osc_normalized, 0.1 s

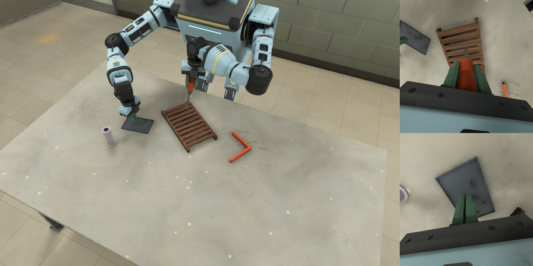R 547 -218 46, -4 2 -100, -100 1 4, 2. L 352 19 215, 12 -11 -99, -48 86 -16, 30. Base. Camera 1301 524 1118, -58 -28 -76, -43 90 0

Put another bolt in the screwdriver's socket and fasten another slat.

[0.010, 0.051, 0.017, 0.013, 0.058, -0.241, 1.00, 0.056, -0.011, 0.000, -0.068, -0.062, 0.048, 1.00, 0.000, 0.000, 0.000]
